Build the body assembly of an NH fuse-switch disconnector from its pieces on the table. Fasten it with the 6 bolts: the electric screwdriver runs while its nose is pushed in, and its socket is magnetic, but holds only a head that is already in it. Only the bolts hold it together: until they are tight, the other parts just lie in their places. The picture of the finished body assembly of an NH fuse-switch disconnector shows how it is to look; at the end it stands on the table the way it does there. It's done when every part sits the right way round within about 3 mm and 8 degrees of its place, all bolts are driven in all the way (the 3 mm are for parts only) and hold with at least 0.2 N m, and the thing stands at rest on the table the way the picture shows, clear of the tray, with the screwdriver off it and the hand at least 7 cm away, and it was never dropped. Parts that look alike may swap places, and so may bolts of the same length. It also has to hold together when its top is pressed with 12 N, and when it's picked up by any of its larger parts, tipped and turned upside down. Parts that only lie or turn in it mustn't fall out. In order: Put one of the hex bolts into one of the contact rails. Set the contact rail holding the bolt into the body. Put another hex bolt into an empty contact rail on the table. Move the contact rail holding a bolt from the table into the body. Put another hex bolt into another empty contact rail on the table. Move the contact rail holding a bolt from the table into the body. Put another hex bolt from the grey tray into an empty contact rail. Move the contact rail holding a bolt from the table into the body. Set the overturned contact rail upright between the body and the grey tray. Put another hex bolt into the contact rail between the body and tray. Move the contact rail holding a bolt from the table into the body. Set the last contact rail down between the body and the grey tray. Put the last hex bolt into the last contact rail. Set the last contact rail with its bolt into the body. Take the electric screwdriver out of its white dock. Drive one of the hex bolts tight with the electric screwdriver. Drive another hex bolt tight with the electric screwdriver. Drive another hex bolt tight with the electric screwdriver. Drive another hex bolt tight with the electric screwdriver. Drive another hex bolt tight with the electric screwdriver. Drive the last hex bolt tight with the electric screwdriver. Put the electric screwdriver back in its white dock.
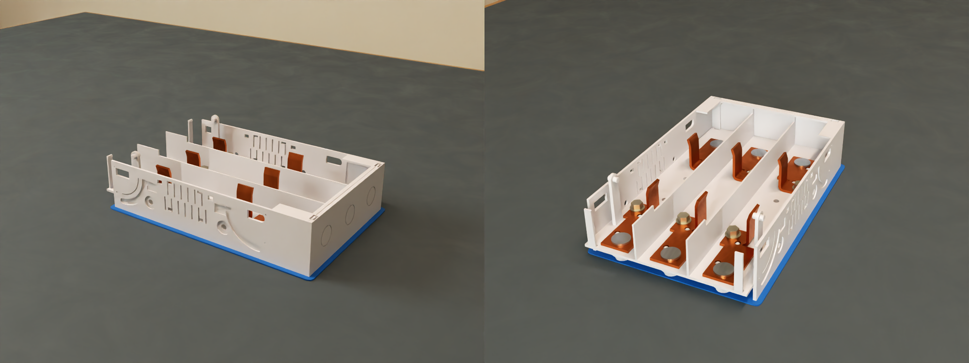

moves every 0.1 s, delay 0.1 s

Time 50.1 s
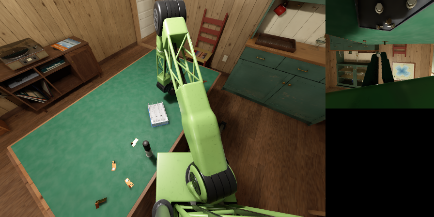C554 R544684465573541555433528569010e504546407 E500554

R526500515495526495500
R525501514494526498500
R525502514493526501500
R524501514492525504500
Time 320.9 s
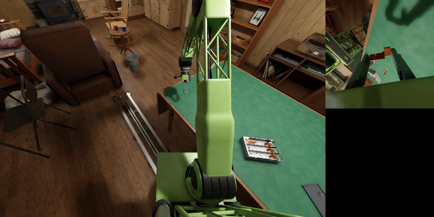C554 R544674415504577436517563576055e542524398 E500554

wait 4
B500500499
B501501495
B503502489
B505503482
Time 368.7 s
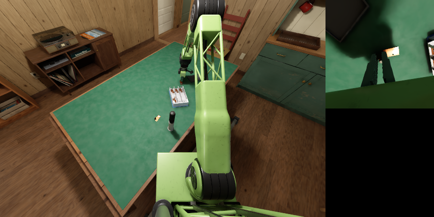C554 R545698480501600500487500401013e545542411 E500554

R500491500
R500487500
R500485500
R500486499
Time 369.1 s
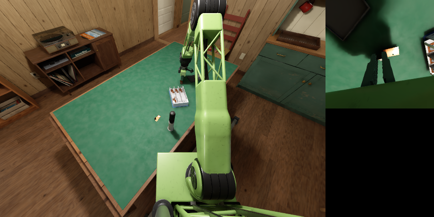C554 R545693480501600500487500401013e545539409 E500554

R500483497
R500476492500499500500
R498472484500498500500
R495477474500497500500
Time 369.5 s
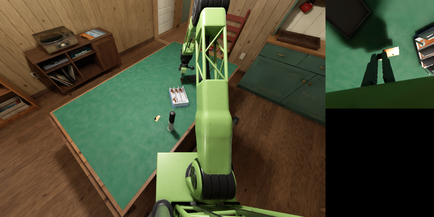C554 R545684477501600500488500401013e545530403 E500554

R493486465499495500500
R492493459499494500500
R491499456500494500500
R491502454500494500500
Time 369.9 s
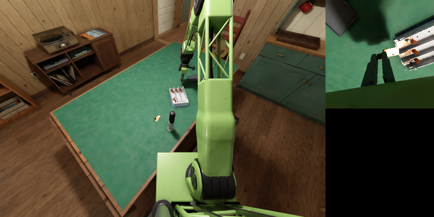C554 R542679461501600500496500400013e543520394 E500554

R491502454499494500500
R490500454499494500500
R490500454500494500500
R490499454500494500500
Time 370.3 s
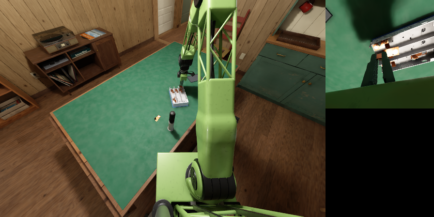C554 R537680440501600501505501400013e539512387 E500554

R491500457499494500500
R492501463499495500500
R495502471499496500500
R497501481
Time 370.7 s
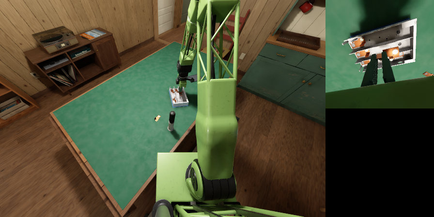C554 R534680422501600501514501401013e536508383 E500554

R498500490500499500500
hold
hold
hold
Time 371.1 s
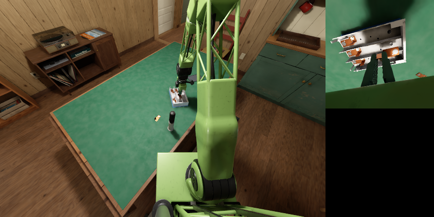C554 R533680418501600501515501401013e536507382 E500554

hold
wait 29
R500504500
R501511500
R502517501
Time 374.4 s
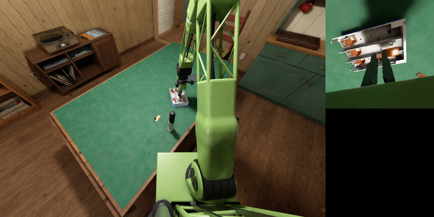C554 R533681418501600501515500401013e536509384 E500554

R501519501
R500517500
R499513499
R499510499
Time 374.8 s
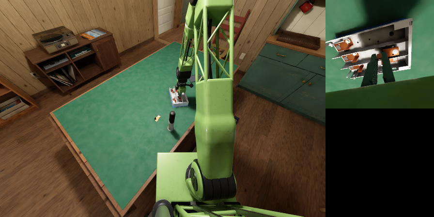C554 R533689419501600500515500401013e535515389 E500554

R500507499
R500504499
hold
R500500500
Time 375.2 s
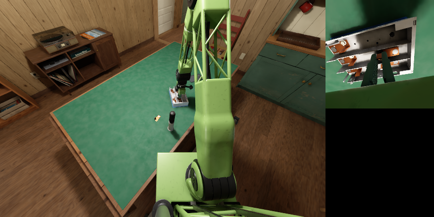C554 R533692418501600501515500401013e535516391 E500554

hold
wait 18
R500503500
R500507500e500507500
R500508500
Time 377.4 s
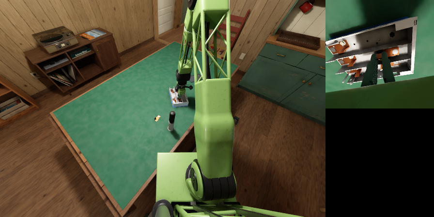C554 R533692418501600501515500401013e535517391 E500554

R500504500
hold
hold
hold
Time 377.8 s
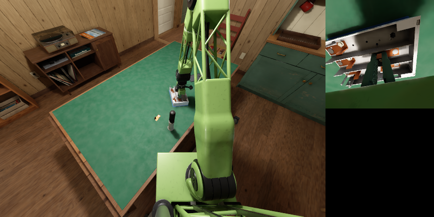C554 R533692418501600500515500401013e535517391 E500554

hold
hold
hold
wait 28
R500501500500500500514
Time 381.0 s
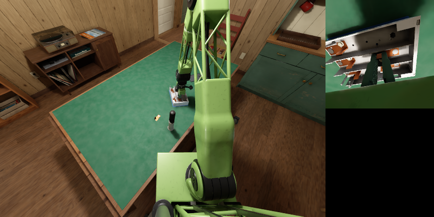C554 R533692418501600500515500401013e535517391 E500554

R500500500500500500507
hold
hold
hold
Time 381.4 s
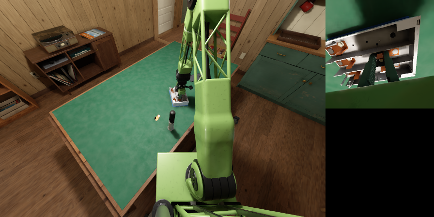C554 R533692418501600500515500401019e535517391 E500554

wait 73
R500497500
R499491500
R499482500500499500500
R500473500500497500500
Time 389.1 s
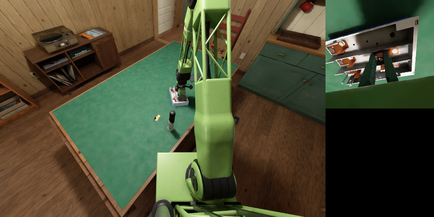C554 R533690418501600500515500401020e535513388 E500554

R499474498499493500504
R496484495498487499500
R493493493497480499500
R492497490497474499500
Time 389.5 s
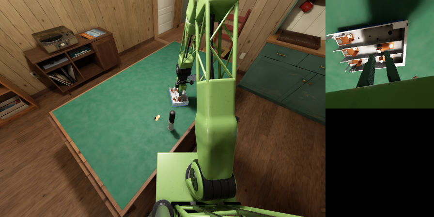C554 R532681417502600499531498405024e534507382 E500554

R491499489497471500500
R490500489496470500500
R491499489496469500500
R491499490496469500500
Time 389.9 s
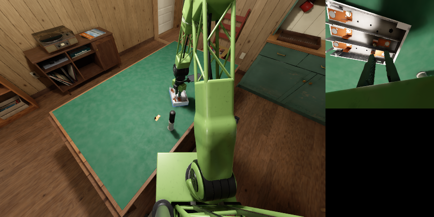C554 R528680412504600495569494428024e530507381 E500554

R492500490495472500500
R493500491496475500500
R494500493497480500500
R496500495498487500500
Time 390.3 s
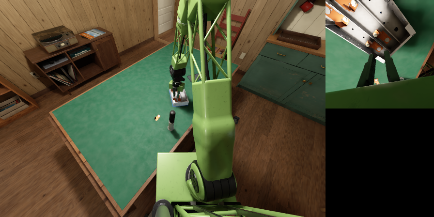C554 R525680408507599491592490463024e526507380 E500554

R498500498499494500500
hold
hold
R500501500500500500500
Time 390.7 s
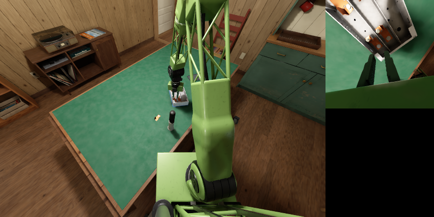C554 R525680407508599490595490472024e525506380 E500554

hold
hold
hold
B498502501
B491508503
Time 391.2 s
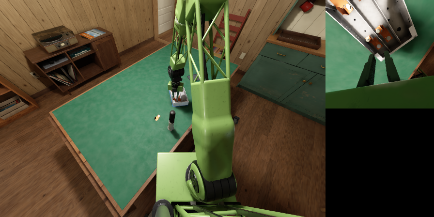C554 R524680407508599490595490472024e525507380 E500554

B479518507
B469528512
R499499499 B462534514
B460535515
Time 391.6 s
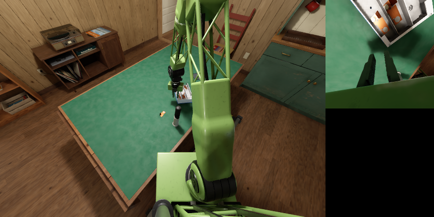C554 R525680407508599490595490472024e525507380 E500554

B463534514
B470529511
B480520508
B491508504
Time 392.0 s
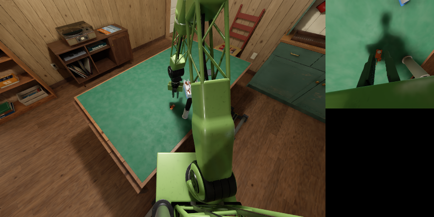C554 R525679407508599490595489472024e525506380 E500554

hold
hold
hold
hold
